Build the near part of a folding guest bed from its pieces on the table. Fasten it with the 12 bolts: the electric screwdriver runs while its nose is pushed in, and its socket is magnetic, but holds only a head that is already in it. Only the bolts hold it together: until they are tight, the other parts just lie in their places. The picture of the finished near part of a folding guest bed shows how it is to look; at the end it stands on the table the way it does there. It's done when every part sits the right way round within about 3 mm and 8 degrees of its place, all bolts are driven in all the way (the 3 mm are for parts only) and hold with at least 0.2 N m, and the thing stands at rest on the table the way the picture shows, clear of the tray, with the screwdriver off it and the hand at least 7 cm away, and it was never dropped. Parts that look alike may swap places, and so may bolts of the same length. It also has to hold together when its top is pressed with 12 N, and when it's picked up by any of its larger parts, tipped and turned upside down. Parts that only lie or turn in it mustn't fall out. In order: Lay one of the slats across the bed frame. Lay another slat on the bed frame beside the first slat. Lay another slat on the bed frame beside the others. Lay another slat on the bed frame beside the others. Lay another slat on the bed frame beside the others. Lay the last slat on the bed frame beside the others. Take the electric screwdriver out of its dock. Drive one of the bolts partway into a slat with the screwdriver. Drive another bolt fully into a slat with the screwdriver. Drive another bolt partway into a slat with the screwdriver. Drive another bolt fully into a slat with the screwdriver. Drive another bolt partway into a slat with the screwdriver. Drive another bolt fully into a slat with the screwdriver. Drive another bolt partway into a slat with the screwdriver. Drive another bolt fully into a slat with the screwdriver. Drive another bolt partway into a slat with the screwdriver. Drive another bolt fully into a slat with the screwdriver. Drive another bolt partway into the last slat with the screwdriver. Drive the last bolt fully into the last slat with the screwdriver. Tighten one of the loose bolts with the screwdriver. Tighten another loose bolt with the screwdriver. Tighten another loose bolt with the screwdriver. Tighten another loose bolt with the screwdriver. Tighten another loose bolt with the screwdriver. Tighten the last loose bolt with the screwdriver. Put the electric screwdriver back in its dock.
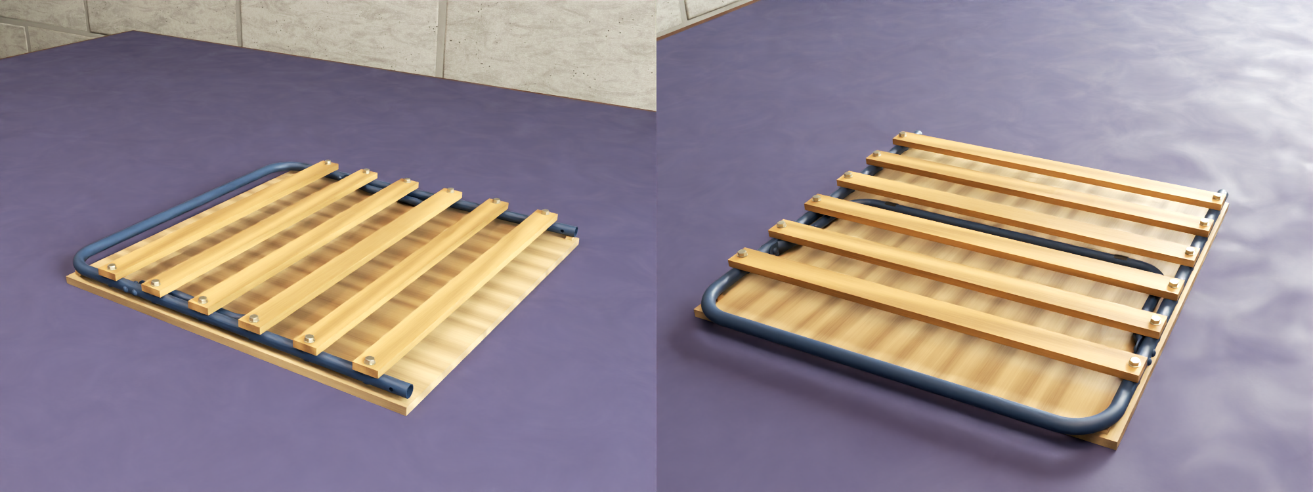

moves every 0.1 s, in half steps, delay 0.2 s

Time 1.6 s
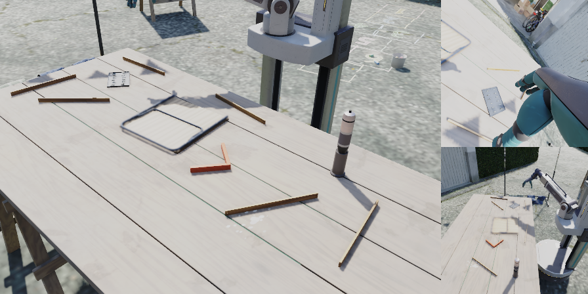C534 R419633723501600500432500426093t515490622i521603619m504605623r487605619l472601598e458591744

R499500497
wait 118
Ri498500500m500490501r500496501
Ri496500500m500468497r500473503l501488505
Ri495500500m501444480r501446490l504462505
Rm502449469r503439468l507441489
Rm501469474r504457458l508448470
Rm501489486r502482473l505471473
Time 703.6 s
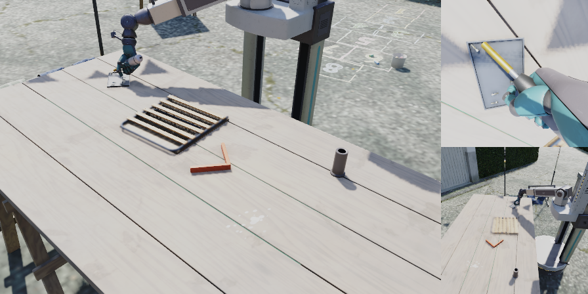C534 R393702689459549423547584528000t536565601i519531573m506529574r492526569l480527570e427645721

hold
Rm500500499
hold
Rt498502499
Rt498501500i501500491m499499499l503501477
hold
hold
Rr500503483
Rt497502499
Ri500500491
Rt496502498m501500499
hold
Rt497503498
hold
Rt497503499
hold
hold
Ri502500492r501503483
hold
hold
Rt497503499
hold
Rr500503483
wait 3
Ri502500491
R500500500501498498500t497504498m499500499
R498500493504496495500
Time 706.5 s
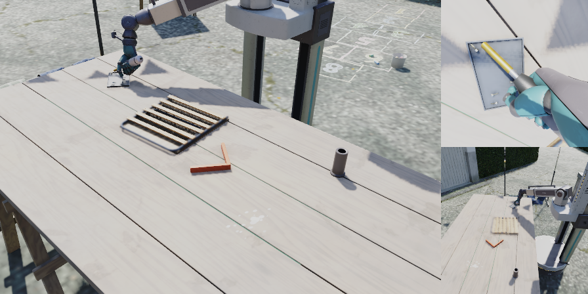C534 R393702689458549424546584529000t534565602i519531574m506529574r492526569l479527570e428645720

R494500485506496494500
R494502481506496494500r499503483
R494502485506496494500
R495504490504496495500t498504498
R495504496m501500499
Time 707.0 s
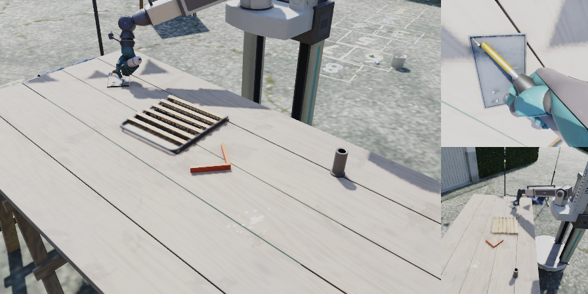C534 R392703686462553424548581533000t534565602i519531574m505529574r491526569l479527570e425645717

R496504501
R497504503
R497504503
R497502501r500503483
R498502499
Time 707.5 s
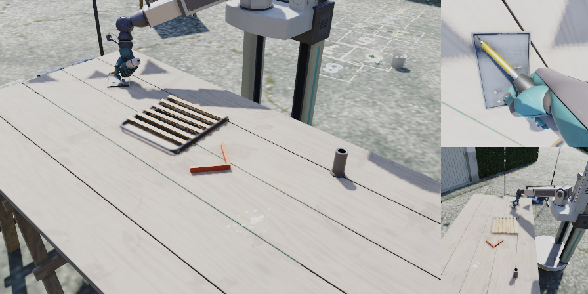C534 R391704686464554424548580535000t535565602i519531574m506529574r491526569l479527570e423646716

R498502499
Ri501500491
R499500502m500501500
R497500501
R497500503
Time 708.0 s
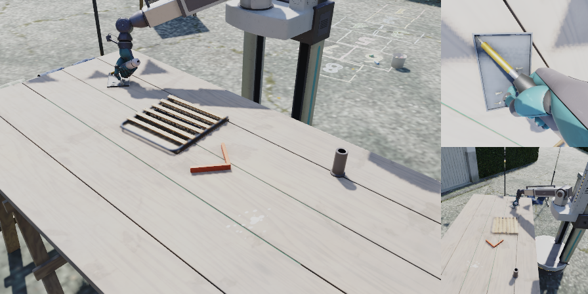C534 R391705686464554424548581535000t535565602i519531574m506529574r492526569l479527570e422647716

R497500501t498505497m500500499
R497500501
Rr501503483
hold
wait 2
Rt498504497
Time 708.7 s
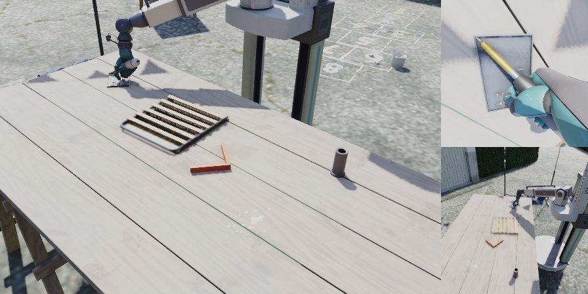C534 R391705687464555425548580535000t535565602i519531574m506529574r492526569l479527570e422647717

Rm500499499
Rr500503483
hold
R497498501496502501500
R494496500490508505500t499503499
R492494499484512509500m499500499
R492492499481512512500
R493492502481512512500
R493492502481514512500m500500499r499503483
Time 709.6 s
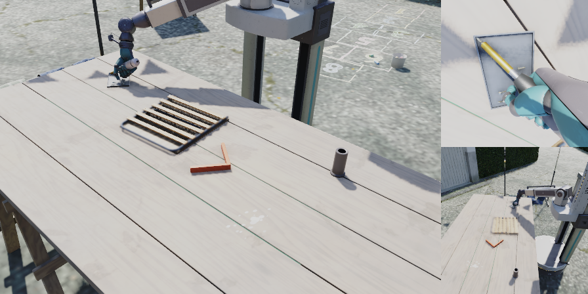C534 R389704686456547423545585526000t536565601i519531574m505529574r492526569l479527570e424648718

R493492502481514512500
R495492502480514514500
R494492504480514514500
R494492504481514512500m501500499
R494492504481514512500
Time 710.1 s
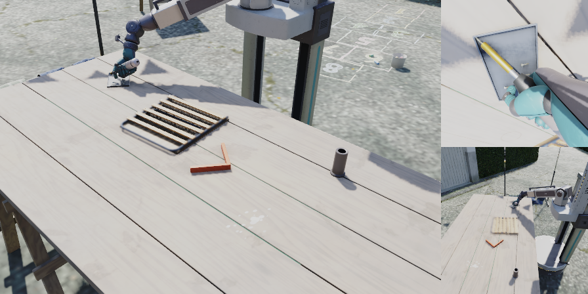C534 R387701686442527423535593506000t536565602i519531574m505529574r491526569l479527570e431651723

R494492504481514512500
R494492504481514512500r500503483
R496492505481514512500
R496492505481514512500
R496492505481512512500
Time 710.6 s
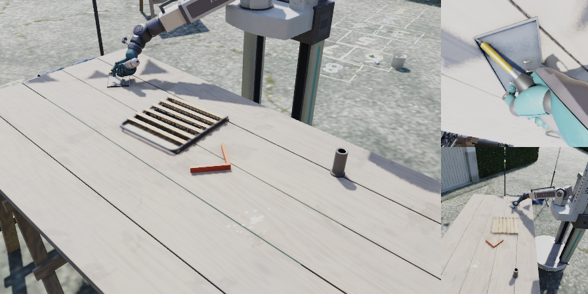C534 R385698687431506428523597487000t536565602i519531574m506529574r491526569l479527570e438656726

R498492506481512512500
R498492506481514512500r501503483
R496492505481514512500
R496492505481514512500
R498494506481514512500
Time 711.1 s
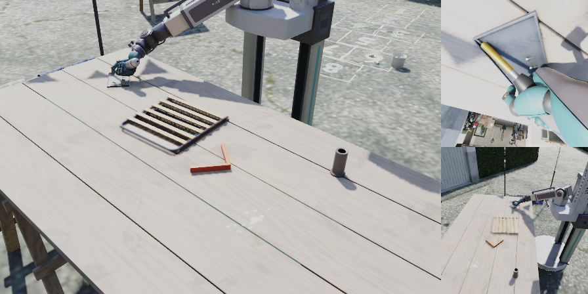C534 R384695689423486438507595469000t536565602i519531574m506529574r492526569l479527570e444662728

R500494506481514512500
R500494506481512512500
R500494506481512512500m499501499r500503483
R500494506482514511500
R498494506482514511500
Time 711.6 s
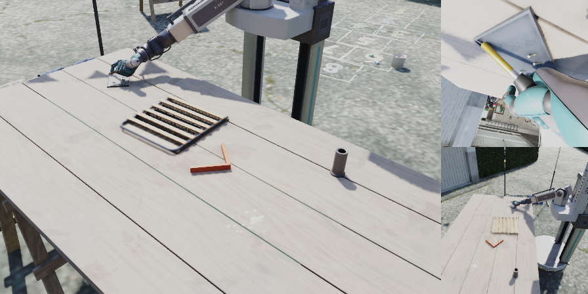C534 R384692691420466451491588453000t536565602i519531574m506529574r492526569l479527570e449669727

R499496504481514512500m500500499
R501494504481514512500
R500496506486512510500
R499496504492506504500
R497498501498500499500r499503483
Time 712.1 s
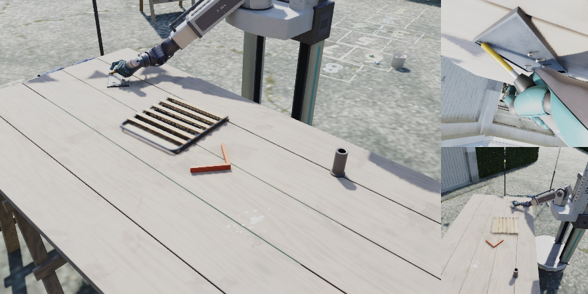C534 R384690693420449468474577442000t536565602i519531574m505529574r492526569l479527570e452676725

R496498499504496495500m501499499
R495500496510494491500
R495500496513490487500
R497500497512490489500
R496500499509494493500
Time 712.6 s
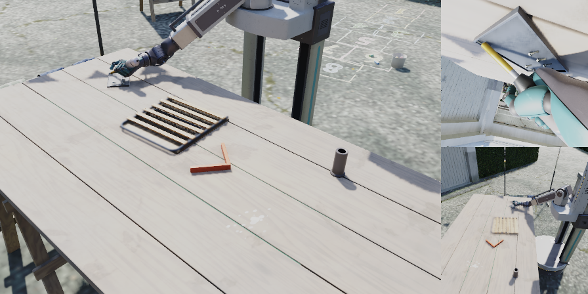C534 R383690693419451466476579443000t536565602i519531574m506529574r491526569l479527570e452676725

R499500497l504502477
R499498497503498497500r500503483
R501496498
R501494496
R504490495
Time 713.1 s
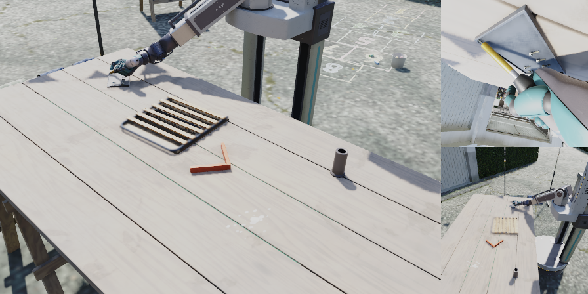C534 R383690692419456461481582447000t536565602i519531574m506529574r492526569l479527570e451673726

R505486493m499500499l503501477
R504486495
R501490496
hold
hold
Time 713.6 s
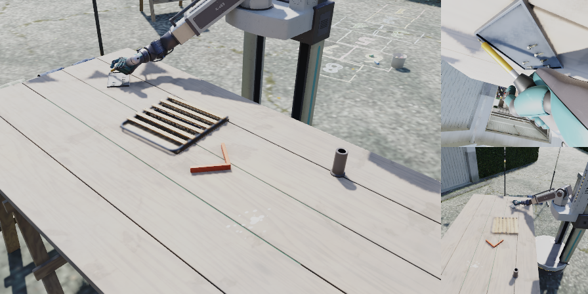C534 R384687692419456460482583447000t536565602i519531574m505529574r492526569l479527570e452671726

hold
hold
Rm501500500l503501477
hold
Rr500503483
hold
Rt498503497
hold
Rt498503498m500501499
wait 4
Rt498503499m499500499
hold
Rt498502500
Rm500499499
Rt498503499
hold
Ri500500491
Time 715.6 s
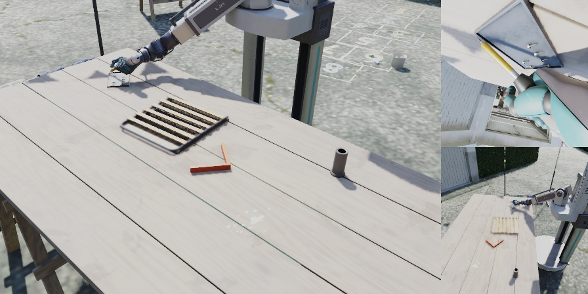C534 R384687691419456460482582447000t536565602i519531574m505529574r492526569l479527570e452670726

hold
hold
hold
Rm501500499
Ri501500491
Rt498504498
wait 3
Rt498504497
hold
hold
Rm499500499
R501498498499500496500
R508488490501496492500
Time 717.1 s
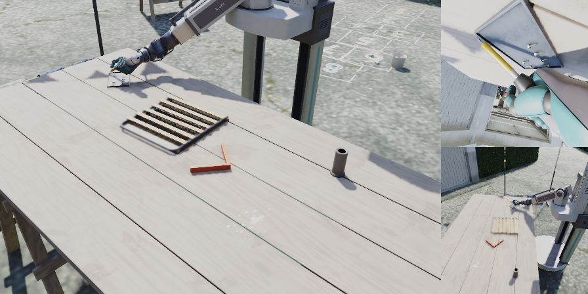C534 R384687691419456460482582447000t536566601i519531574m506529574r492526569l479527570e452670726

R517478476504490489500i502500491
R531466458506484483500t498503499
R540458446508478477500
R537458437509474474500
R527462433510472472500t498503498m501500499
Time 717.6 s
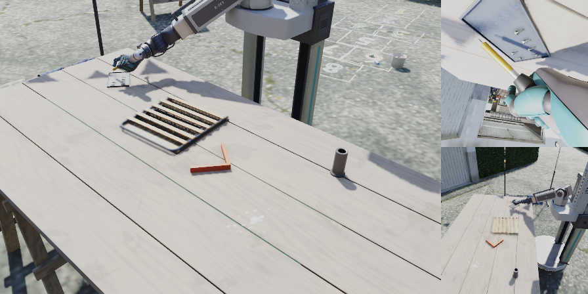C534 R389683685419465453494585447000t536566601i519531574m505529574r492526569l479527570e454664724

R522466429510472472500
R525470428510472472500i501500491
R533474429510472472500
R543476430510472472500t499503499
R551478431512472472500
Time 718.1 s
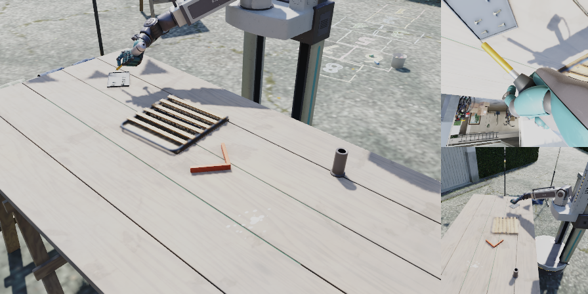C534 R398675667428488432526586457000t536566601i519531574m506529574r492526569l479527570e452647717

R559482434512472472500
R564486437510470472500
R568490439510470472500i500500491
R570494439510472472500m499500499
R568496439510472472500
